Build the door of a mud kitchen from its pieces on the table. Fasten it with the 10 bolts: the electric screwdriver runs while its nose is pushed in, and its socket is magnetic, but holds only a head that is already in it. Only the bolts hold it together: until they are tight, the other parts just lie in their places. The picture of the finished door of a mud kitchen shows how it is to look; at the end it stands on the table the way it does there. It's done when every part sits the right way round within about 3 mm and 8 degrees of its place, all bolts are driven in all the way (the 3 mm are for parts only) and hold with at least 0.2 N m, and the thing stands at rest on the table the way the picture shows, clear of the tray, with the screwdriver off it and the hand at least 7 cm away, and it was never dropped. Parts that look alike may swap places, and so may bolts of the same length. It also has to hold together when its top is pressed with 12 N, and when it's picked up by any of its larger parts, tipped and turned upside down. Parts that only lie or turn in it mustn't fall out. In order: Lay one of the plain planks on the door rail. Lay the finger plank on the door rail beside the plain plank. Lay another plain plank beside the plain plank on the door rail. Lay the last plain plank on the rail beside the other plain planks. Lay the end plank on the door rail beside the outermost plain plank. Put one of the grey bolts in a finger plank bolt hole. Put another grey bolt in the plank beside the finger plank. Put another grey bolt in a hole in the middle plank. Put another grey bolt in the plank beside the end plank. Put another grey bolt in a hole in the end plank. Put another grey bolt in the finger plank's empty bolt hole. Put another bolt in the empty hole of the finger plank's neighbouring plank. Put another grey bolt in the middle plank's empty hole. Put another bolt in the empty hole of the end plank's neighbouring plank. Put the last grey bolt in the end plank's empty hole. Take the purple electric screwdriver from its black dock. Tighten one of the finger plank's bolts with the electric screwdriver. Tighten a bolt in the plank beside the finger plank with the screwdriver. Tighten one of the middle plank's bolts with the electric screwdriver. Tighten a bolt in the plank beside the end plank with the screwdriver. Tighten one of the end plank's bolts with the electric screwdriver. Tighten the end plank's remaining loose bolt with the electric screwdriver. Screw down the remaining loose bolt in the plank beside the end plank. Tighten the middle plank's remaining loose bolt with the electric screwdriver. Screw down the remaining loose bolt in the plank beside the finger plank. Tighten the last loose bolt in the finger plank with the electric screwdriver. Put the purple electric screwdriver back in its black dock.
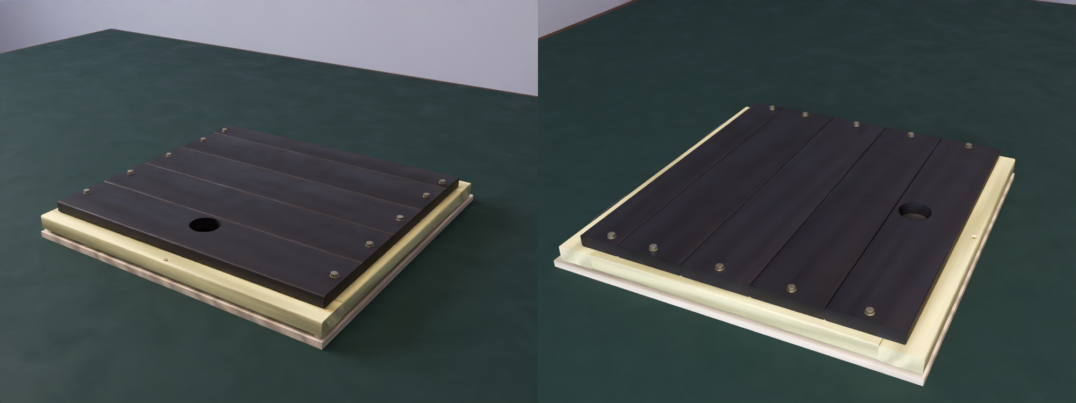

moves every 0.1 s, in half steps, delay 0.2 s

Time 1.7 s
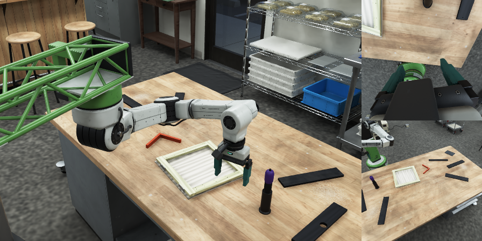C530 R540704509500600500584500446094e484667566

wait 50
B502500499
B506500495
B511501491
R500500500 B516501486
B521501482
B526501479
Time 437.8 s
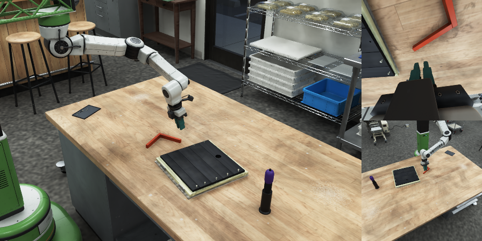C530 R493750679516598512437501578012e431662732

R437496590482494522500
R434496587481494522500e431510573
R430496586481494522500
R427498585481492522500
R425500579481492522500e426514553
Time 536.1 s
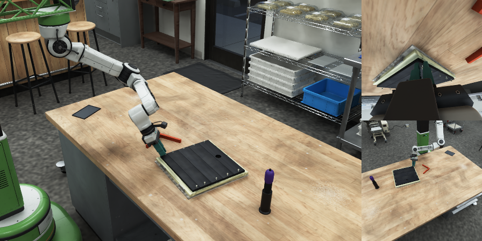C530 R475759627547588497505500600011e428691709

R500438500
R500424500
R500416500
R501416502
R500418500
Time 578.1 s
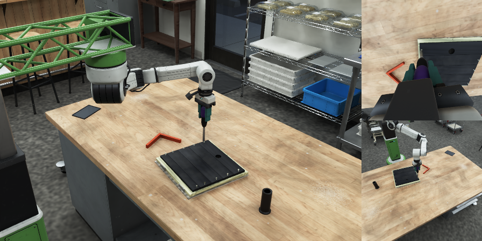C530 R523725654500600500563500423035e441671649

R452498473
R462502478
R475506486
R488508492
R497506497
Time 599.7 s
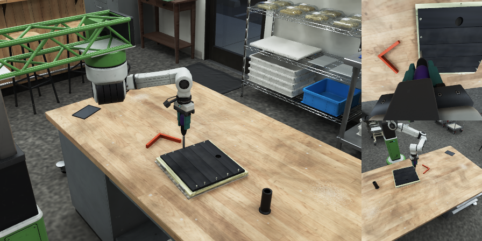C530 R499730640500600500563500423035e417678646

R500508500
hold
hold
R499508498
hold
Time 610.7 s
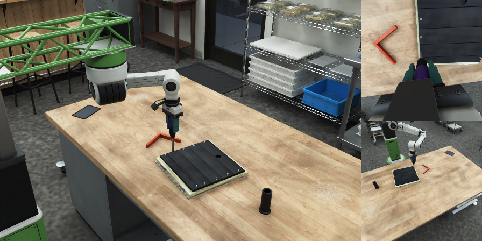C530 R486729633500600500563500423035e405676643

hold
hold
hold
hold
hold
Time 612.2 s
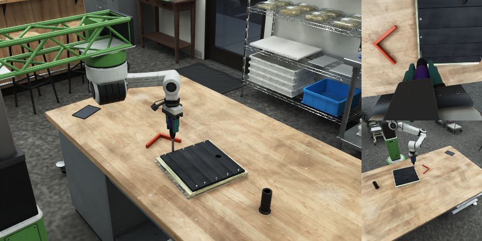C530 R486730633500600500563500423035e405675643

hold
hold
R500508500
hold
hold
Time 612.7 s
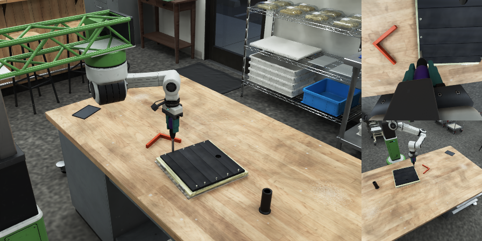C530 R486730633500600500563500423035e405675643

hold
hold
R500508500
hold
hold
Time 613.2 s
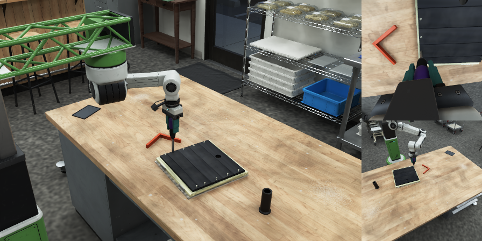C530 R486730633500600500563500423035e405675643

R500508500
hold
hold
hold
hold
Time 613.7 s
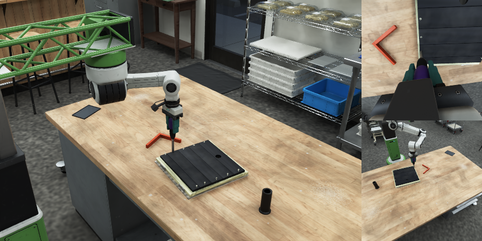C530 R486730633500600500563500423035e405675643

hold
hold
R500508500500500500500
hold
hold
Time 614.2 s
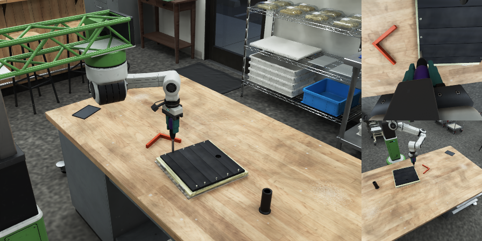C530 R486730633500600500564500423035e405675643

hold
hold
hold
R500510500
hold
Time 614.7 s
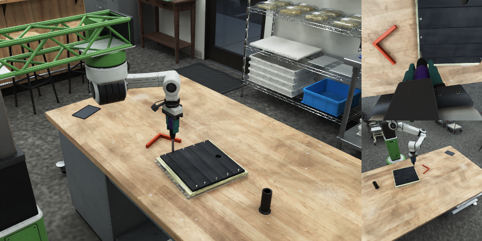C530 R486730633500600500564500423035e405675643

hold
hold
hold
hold
hold
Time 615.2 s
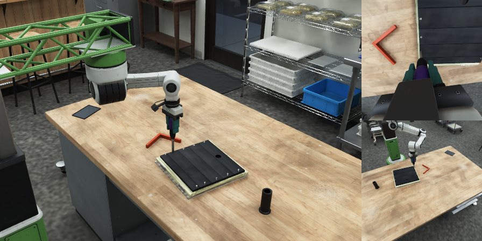C530 R486730633500600500564500423035e405675643

hold
hold
hold
hold
hold
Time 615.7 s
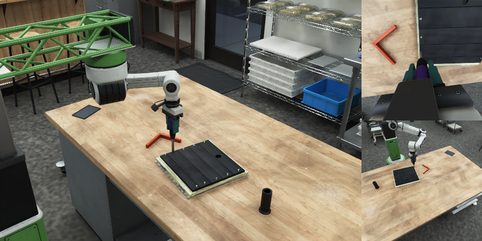C530 R486730633500600500564500423035e405675643

hold
hold
hold
hold
hold
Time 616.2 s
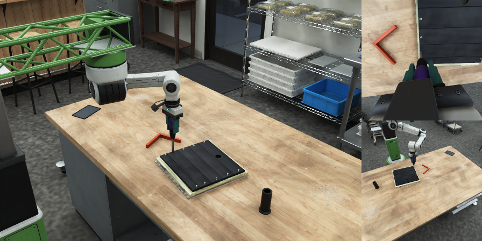C530 R486730633500600500564500423035e405675643

R500502500
R502486499
R494474496
R479470489
R465474481
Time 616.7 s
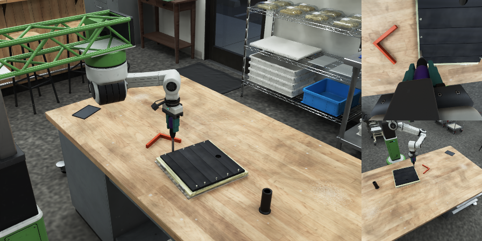C530 R486728633500600500564500423035e405674644

R461486476
R466500478
R480508486
R492510495
R497504499
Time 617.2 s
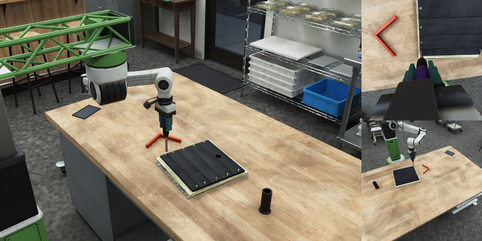C530 R478725628500600500564500423035e397674641

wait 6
R500500500
R499502498
R499506498
R500506500
R501504502
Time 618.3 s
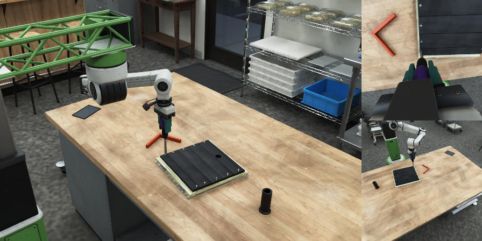C530 R478727628500600500564500423035e396675640

hold
R500504500
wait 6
R499502498
R497502497
hold
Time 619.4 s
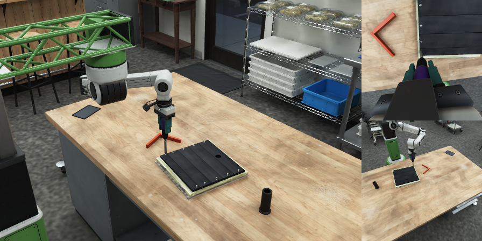C530 R478727628500600500564500423035e396675640

R499502498
R501502497
R504502499
Re504494505
R503502501
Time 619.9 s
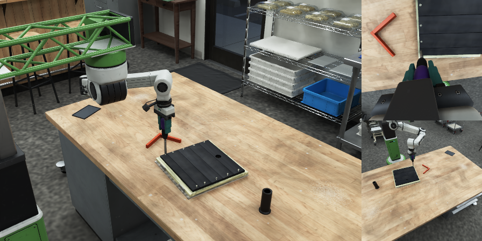C530 R478727628500600500564500423035e396675640

R499502503500502500500
R499502503
R497502503
R496502501
R496502500
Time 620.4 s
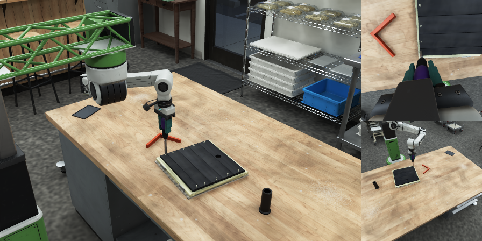C530 R478727628500600500563500422035e397674641

R497502497
R500502496
R502500495
R503502497
R501502502
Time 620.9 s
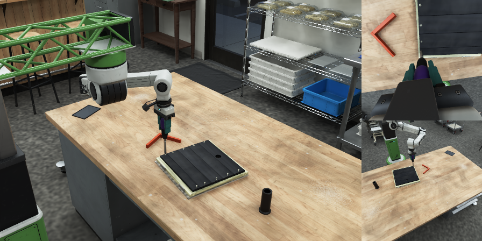C530 R477727628500600500563500423035e396674640

hold
hold
hold
hold
hold
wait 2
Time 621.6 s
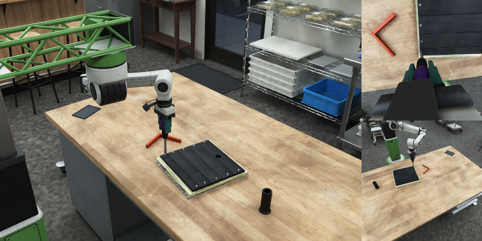C530 R478727628500600500563501423035e397674641

hold
R502504499
hold
R500506500
R500510500
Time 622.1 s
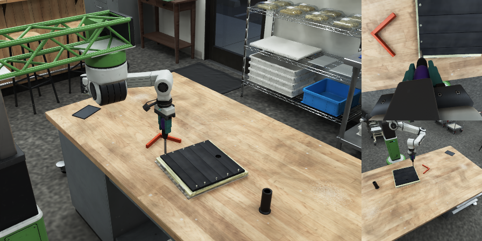C530 R478727628499600500563501423035e397674641

R500512500
R500512500
hold
R500508500
hold
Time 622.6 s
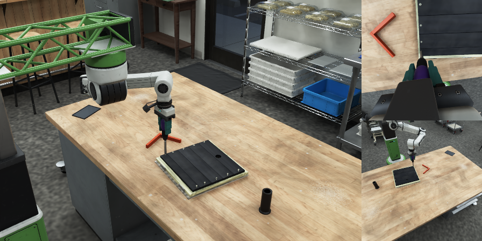C530 R478729628500600500563500422035e396675640

hold
hold
R499508498
hold
hold
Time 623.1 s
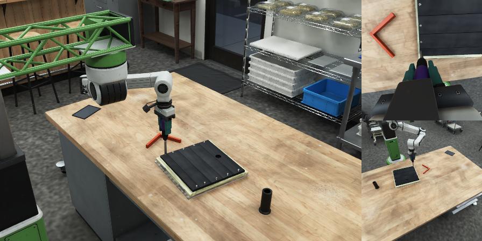C530 R478729628500600500563500422035e396675640

R498508501
hold
hold
hold
hold
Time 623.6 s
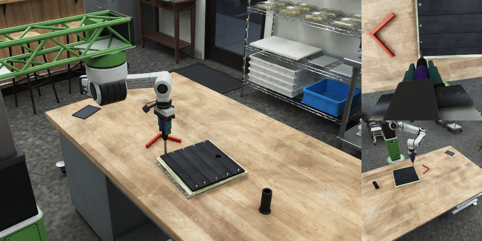C530 R478729628500600500563500423035e396675640

hold
hold
hold
hold
R500506500
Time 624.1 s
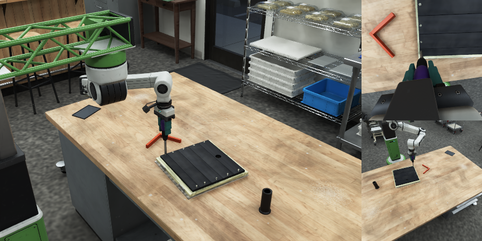C530 R478729628500600500563500423035e396675640

hold
hold
R500506500
hold
R500508500
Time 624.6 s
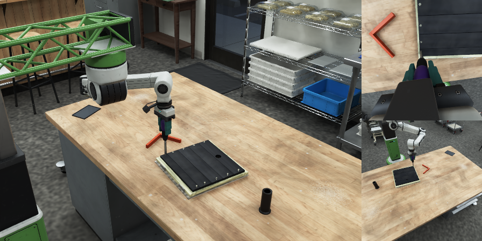C530 R478729628500600500563500423035e396675640

hold
hold
hold
hold
hold
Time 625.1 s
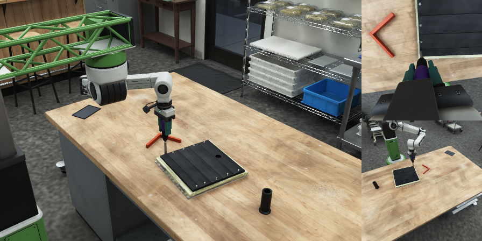C530 R478730628500600500563500423035e396675640

hold
hold
hold
R500506500
hold
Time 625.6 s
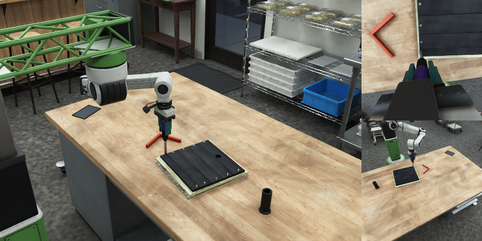C530 R478730628500600500563500423035e396676640

R500508500
hold
hold
hold
R499506498
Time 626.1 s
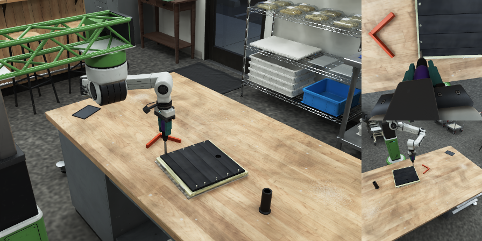C530 R478730628500600500563500423035e396676640

R499508498
hold
hold
R500506500
hold
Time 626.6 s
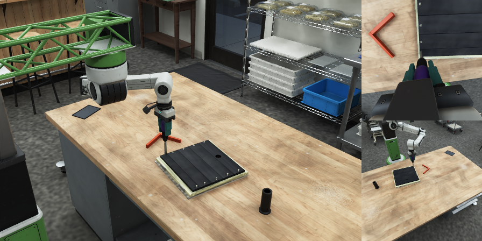C530 R478730628500600501563500423035e396676640

R500508500
hold
R500508500
hold
hold
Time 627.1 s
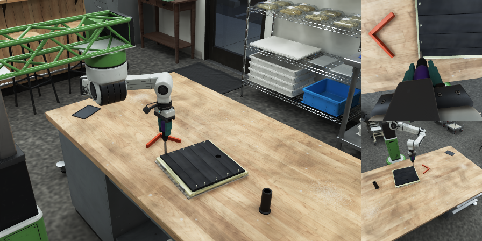C530 R478730628500600500563500423035e396676640

R500510500
hold
hold
hold
hold
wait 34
